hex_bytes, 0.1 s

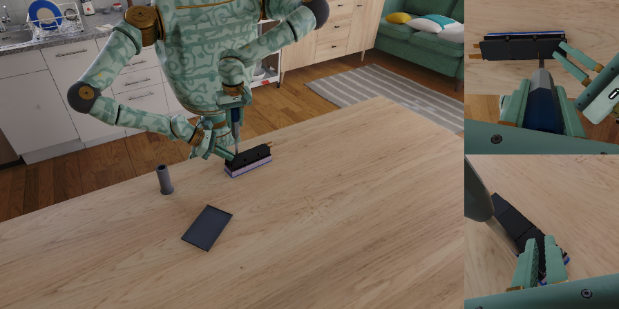R -43 678 834, 82 57 -6, -7 0 -100, 10. L -19 568 873, 0 100 0, -96 0 -27, 29. Base. Camera 1517, -3 63 78, 100 5 0

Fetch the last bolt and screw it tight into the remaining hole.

800800800800800800E8B80A803815800800800FFF800800800
